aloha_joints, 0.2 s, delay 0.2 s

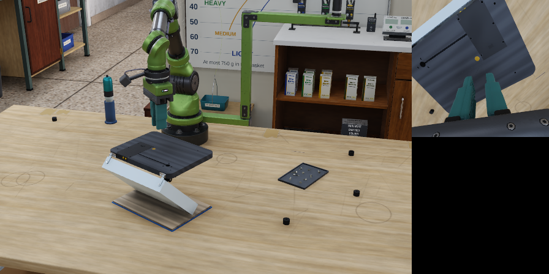R joints 8 22 22 81 -36 93 -146, 441 65 242, 1 0 -100, -73 -68 -1, 20. Camera 1824 575 840, -88 -24 -40, -26 97 -1
[0.136, 0.377, 0.386, 1.420, -0.632, 1.630, -2.553, 0.21]

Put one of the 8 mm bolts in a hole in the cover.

[-0.061, 0.286, 0.379, 1.514, -0.588, 1.617, -1.860, 0.10]
